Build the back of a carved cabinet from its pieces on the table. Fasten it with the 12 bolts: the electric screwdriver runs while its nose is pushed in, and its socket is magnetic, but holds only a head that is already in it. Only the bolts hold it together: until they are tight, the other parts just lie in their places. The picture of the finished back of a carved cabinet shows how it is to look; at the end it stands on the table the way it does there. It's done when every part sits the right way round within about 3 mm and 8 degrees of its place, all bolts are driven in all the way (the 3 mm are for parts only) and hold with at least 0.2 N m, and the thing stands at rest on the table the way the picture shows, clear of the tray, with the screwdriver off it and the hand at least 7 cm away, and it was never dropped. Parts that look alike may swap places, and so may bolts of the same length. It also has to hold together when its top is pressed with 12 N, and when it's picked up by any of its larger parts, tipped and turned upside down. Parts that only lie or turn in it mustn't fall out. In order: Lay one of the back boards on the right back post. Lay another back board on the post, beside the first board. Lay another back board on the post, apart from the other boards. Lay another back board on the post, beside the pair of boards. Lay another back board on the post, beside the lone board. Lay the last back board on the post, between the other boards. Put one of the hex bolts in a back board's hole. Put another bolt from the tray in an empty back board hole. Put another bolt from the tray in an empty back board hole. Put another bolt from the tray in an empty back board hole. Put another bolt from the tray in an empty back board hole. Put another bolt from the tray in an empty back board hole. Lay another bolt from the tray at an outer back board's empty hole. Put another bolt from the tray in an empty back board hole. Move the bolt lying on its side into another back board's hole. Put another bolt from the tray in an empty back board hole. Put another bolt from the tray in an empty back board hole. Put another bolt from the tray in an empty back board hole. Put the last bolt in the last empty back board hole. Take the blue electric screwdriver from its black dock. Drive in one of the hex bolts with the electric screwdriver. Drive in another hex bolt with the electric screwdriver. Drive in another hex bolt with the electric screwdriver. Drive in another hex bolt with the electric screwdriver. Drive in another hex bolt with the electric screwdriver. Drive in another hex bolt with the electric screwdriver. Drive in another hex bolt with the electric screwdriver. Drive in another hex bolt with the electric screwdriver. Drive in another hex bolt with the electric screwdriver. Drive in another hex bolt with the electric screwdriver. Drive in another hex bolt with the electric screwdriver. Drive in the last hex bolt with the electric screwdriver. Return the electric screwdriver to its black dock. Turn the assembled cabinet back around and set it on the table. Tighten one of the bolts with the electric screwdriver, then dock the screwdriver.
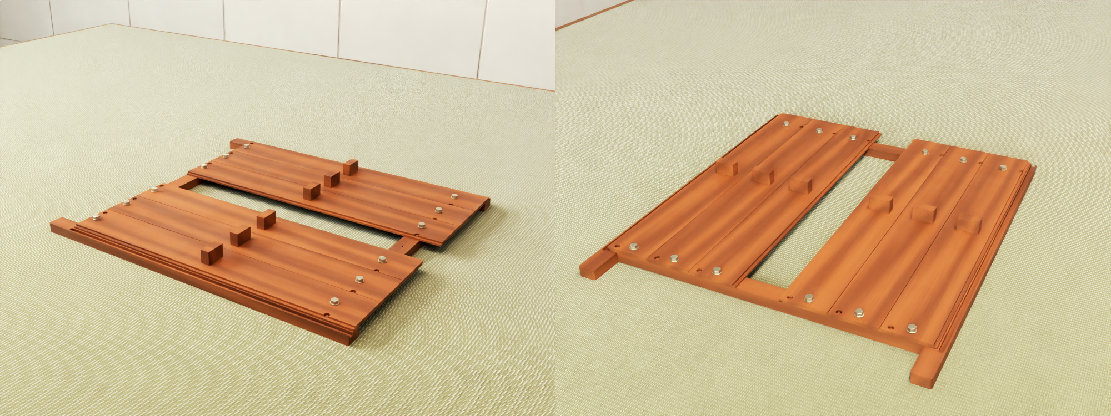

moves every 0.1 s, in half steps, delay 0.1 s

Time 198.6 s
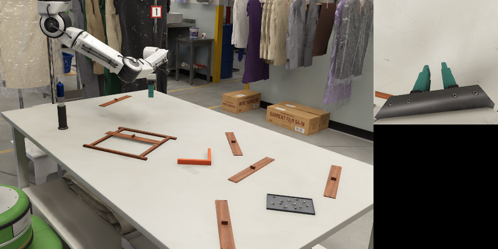C519 R454640794500600499504499400029e438588713

R431500581500526500500
R426498577500526500500
R422496572500524500500
R421496569502522501500e471510564
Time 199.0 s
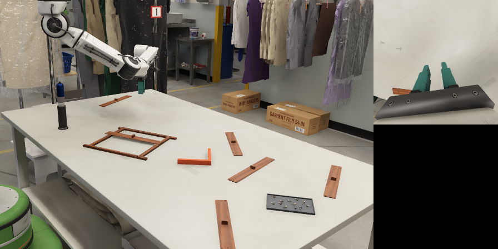C519 R441640808500600499487499401029e436588725

R421500565502522501500
R419504560500522500500
R414504557500522500500
R410504557500522500500
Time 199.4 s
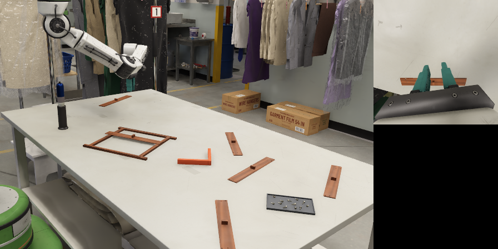C519 R421640824499600499469499405029e427589742

R412506551501520498500
R423508544501516498500
R438510533502512501500
R457508523502508501500
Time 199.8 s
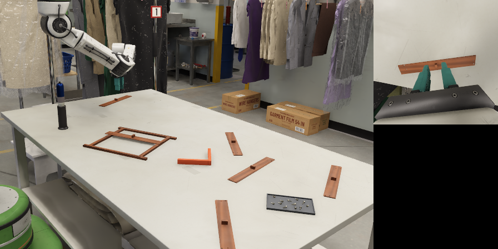C519 R405642833500600499458499409029e421589751

R474504511500504500500
R488502505500502500500
hold
hold
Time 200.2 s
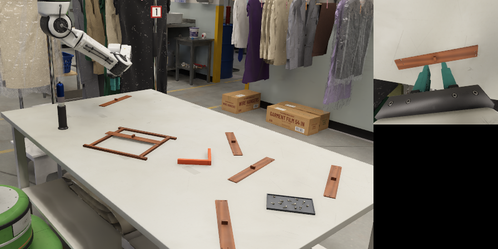C519 R400643835500600499455499411029e417590755

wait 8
R500502500
R501510498500500500497
R500522500
R502534501
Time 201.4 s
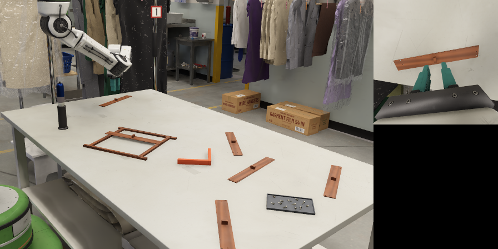C519 R401645835499600499455499411029e417590754

R502540501
R502542501
R499536502500500500497
R499526502
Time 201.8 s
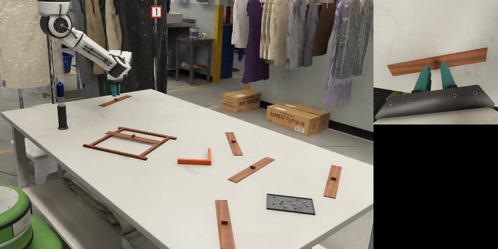C519 R401653835500600499455499411023e415592754

R500516500500500500496
R500510500
R500508500
R500510500
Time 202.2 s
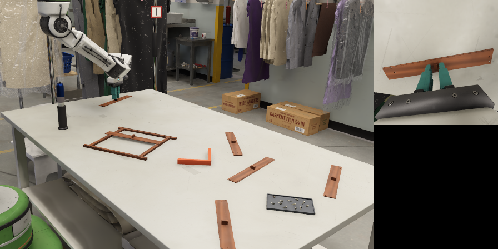C519 R401657836499600499455499411019e414593754

R500508500
R500506500
R500504500
R498504499
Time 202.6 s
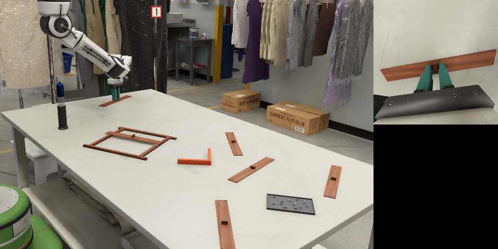C519 R401659836499600499455499411019e413594754

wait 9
R500498500500500500497
hold
hold
R500500500
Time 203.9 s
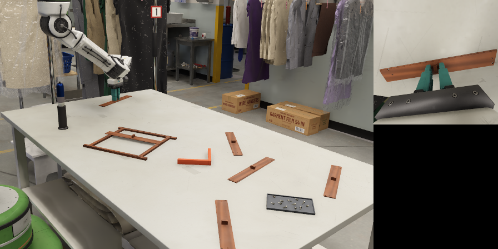C519 R401659835499600499455499411019e413594754

R500500500502500501497
R500500500502500501497
hold
R501500498500500500497
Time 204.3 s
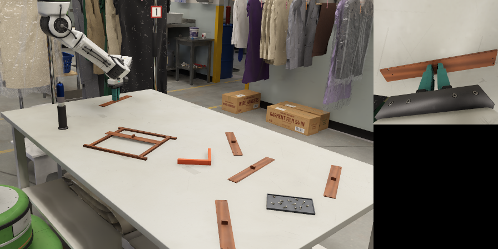C519 R401659836499600500455499411013e413594754

hold
R500498500498500499497
hold
R500498500500500500497
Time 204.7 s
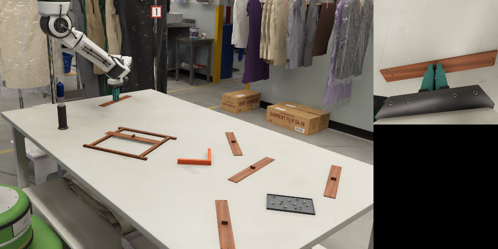C519 R401659836499600499455499411007e413594754

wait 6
R500500500
hold
hold
R498498499
R500492500
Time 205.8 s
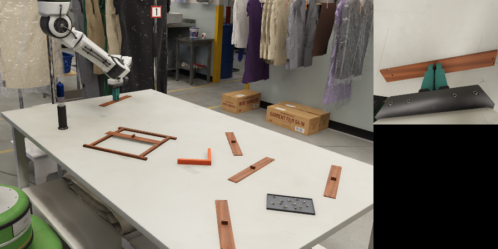C519 R401659835499600499455499411006e413594754

R501484498
R505472496
R511464488500496500500
R525460474500490500500e521500473
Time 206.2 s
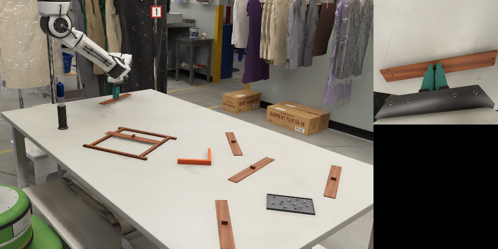C519 R401655835499600499455499411006e415593754

R537460459500486500500
R551464445500482500500
R559472434500478500500
R563478427500474500500
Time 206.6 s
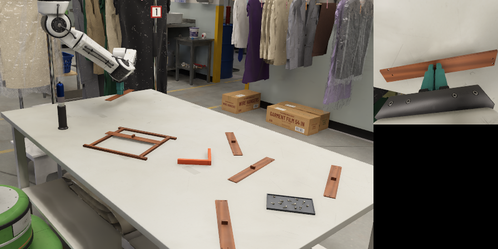C519 R411647825500600500466500406006e421593745

R564484420498472499500
R565486414498472499500e547488418
R562488411499474502500
R559490409499474502500
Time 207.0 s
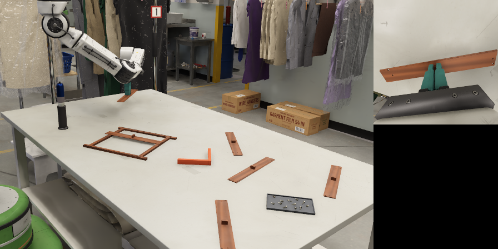C519 R426643805500600500488500401006e433593723

R552494412497472501500
R548496412498472499500
R544496410500472500500
R543492408500472500500
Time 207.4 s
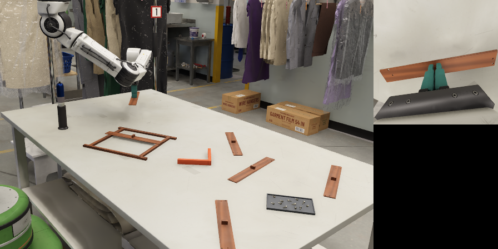C519 R437642786500600500510500400006e436592703

R542492407497472501500
R539494403497472501500
R538496400500472500500
R536498401500472500500
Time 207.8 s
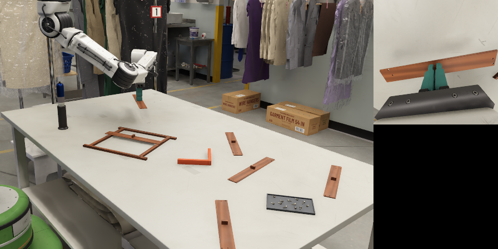C519 R446641765500600500531500405006e436589683

R530500403500472500500
R523500399499472502500
R518500397497472501500
R515500397498472499500e464480414
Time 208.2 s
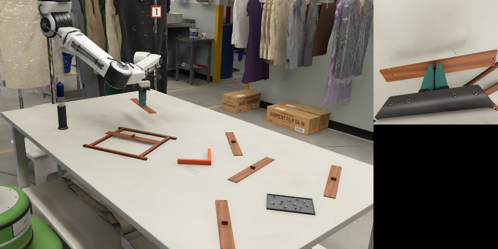C519 R451641743500600500550500413006e432584663

R512502398500472500500
R509504396500472500500
R505504395499472502500
R502504393499472502500
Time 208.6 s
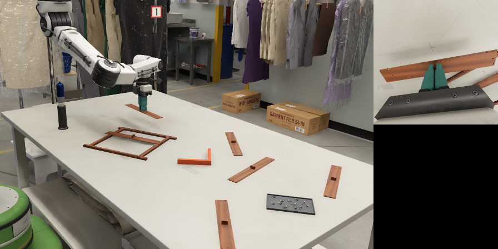C519 R453642723500600500565500424006e424580649

R497504393500472500500e438474425
R494504393500472500500
R494508395500474500500
R490512398500474500500
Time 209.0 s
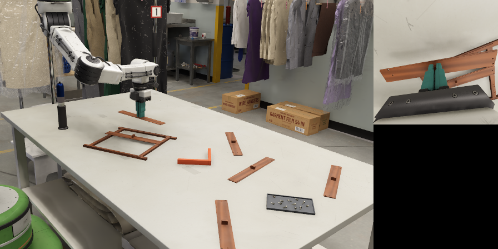C519 R452643698500600500581500441006e408572629

R486518405499476502500
R486520418499480502500e443488466
R490520436500484500500
R494518459500488500500
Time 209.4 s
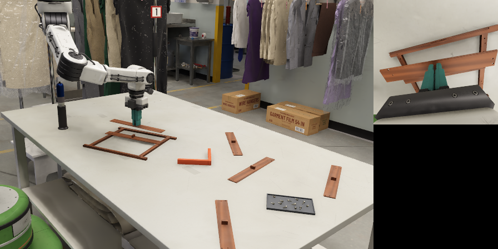C519 R450647680500600500589500455006e395569621

R497512476
hold
R499500497
hold
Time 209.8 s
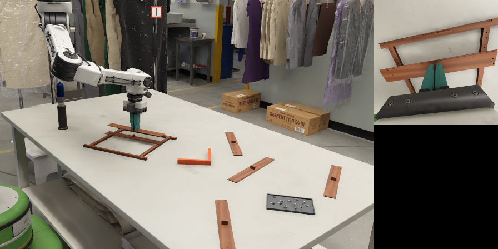C519 R449649677500600500590500457006e393569620

hold
hold
R500500500500498500500
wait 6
R501502503
R503506506
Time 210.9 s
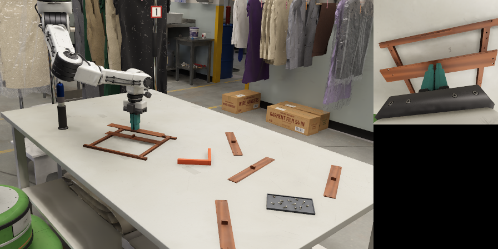C519 R450649677500600500591500458006e394569620

R506512510
R508516511
R507518513
R504516513499502497500
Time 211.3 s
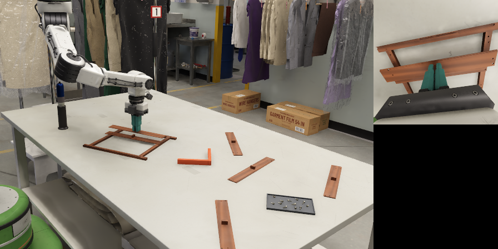C519 R451653679499600500591501458006e396571622

R503512508
R502510505
R503508504
R502506501
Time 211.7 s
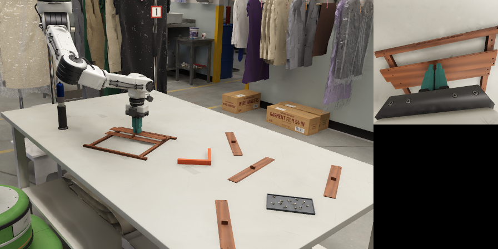C519 R451655681501600500590499457006e397572623

R500504500
R499504502
R499504502
hold
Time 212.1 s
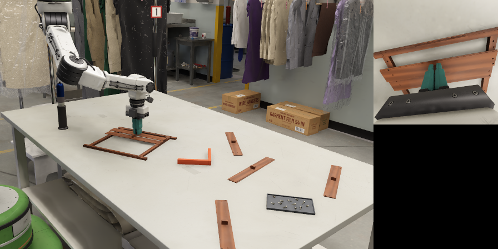C519 R452656681501600500590499457006e397573623

R500502500
hold
R498502499
R498502499
R500502500
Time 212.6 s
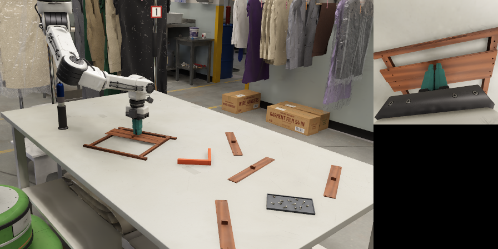C519 R452657681501600500590499457006e397573623

R500502500
R500502500
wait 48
R500500500500500500512
hold
hold
hold
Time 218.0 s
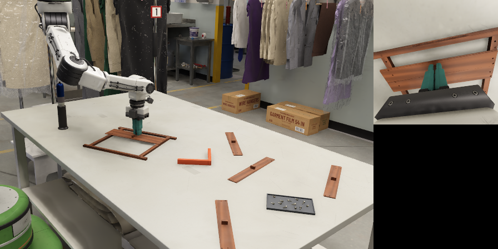C519 R452657681501600499590499457006e397573623

hold
hold
hold
R500500500
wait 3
R500494500
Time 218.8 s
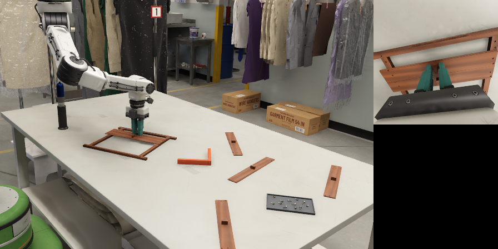C519 R452657681501600500590499457018e397573624

R500486500
R498476504500498500500
R497468510500494500511
R495462527500484500500e515486501
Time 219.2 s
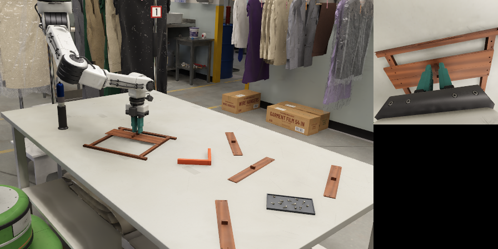C519 R451654681501600499591499458018e397572623

R491458547500474500500
R486462570500464500500
R484468587499454502500
R483476597499448502500e570494543
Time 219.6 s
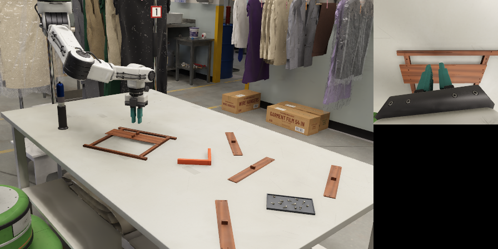C519 R449645693501600500598499479018e403568625

R484480600502448501500
R481484601502448501500
R481488601500446500500
R481490601500446500500e572502574
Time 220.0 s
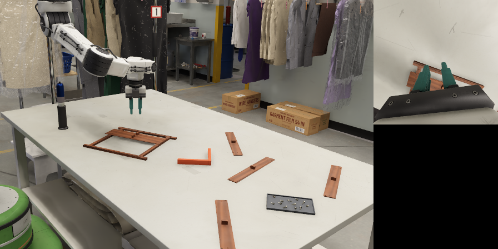C519 R445641718500600500597500524029e424566639

R481492601500446500500
R481496603500446500500
R481500601500448500500
R483508588502454501500e544510584
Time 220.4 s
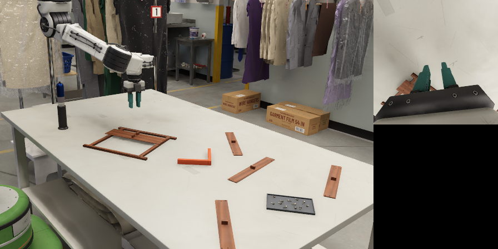C519 R441640737500600500582500557029e435566653

R485512571502462501500
R490512549500474500500
R495508531500484500500
R497504514
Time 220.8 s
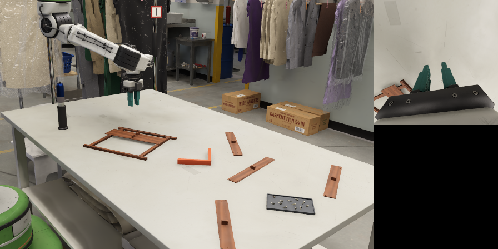C519 R439643751500600500566500575029e443568669

hold
hold
R500500500
R500500500500498500500
B500499500
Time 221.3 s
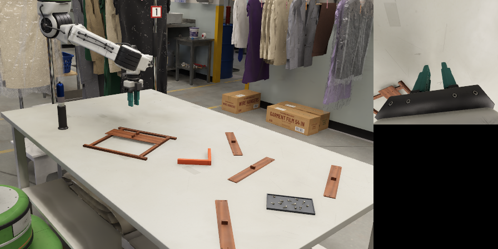C519 R438643752500600500564500577029e443568671

B500496500
B500491500
B501487500
B501483500
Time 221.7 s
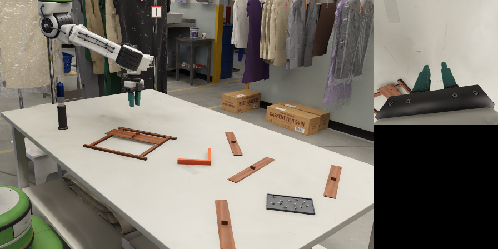C519 R441643749500600500564500577029e446568668

B501478500
B501474500
B501470500
B501465500
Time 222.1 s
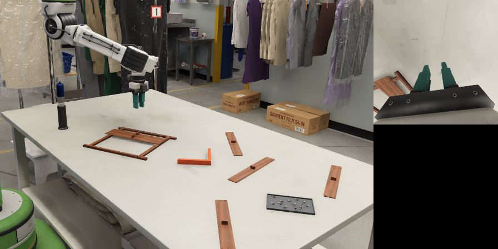C519 R447643742500600500564500577029e451568662

B502461500
B502458500
B502455501
B502452501
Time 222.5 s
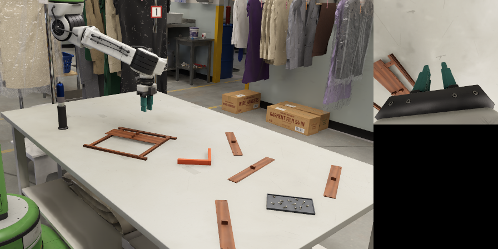C519 R461643727500600500564500577029e466568646

B502449500
B502446500
B502443500
B503441500
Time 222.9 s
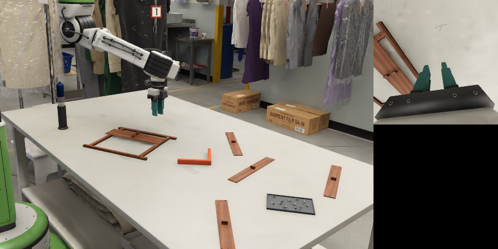C519 R474643711500600500564500577029e477568633

B503440500
B502438500
B502437501
B503436501
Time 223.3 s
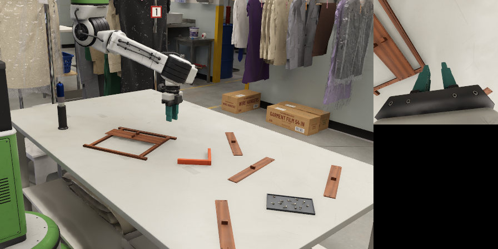C519 R495643688500600500564500577029e500568607

B503436500
B503436500
B503436500
B502436500
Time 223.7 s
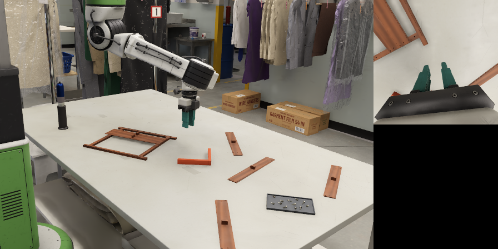C519 R511643670500600500564500577029e514568591

B502437500
B503438500
B503439501
B502441501
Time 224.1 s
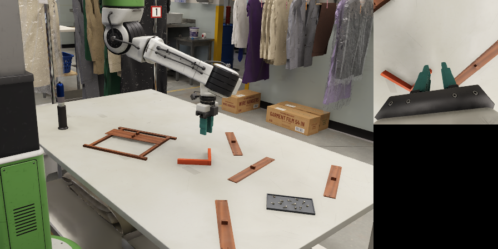C519 R532643646500600500564500577029e538568565

B502444500
B502446500
B502448500
B502451500
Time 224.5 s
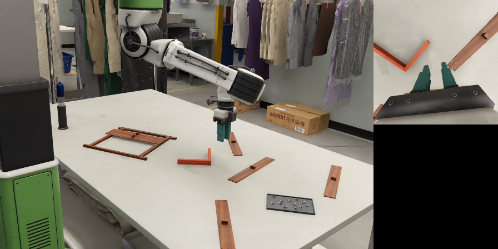C519 R548643628500600500563500577029e554568547

B502454500
B502458500
B502462500
B502465500
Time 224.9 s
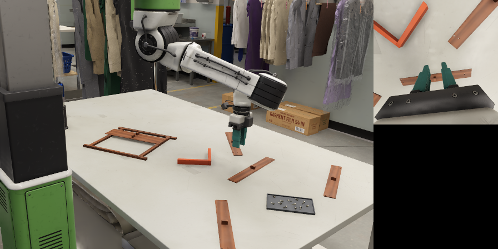C519 R560643615500600500563500577029e564568536

B501469500
B501473500
B501477501
B501482501
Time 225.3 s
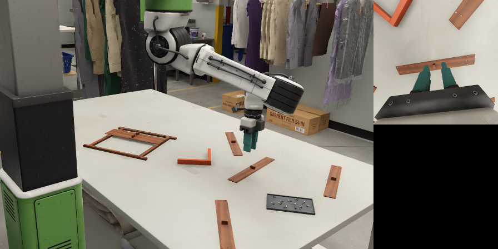C519 R569643605500600500563500577029e575568524

B500487500
B500491500
B500495500
hold
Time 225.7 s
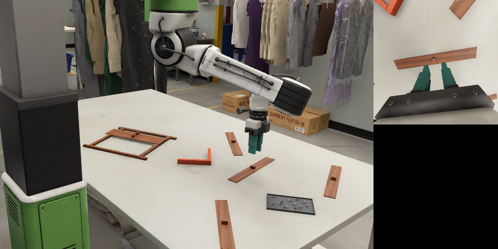C519 R572643601500600500563500577029e577568521

hold
hold
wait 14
R500502500
R498508499
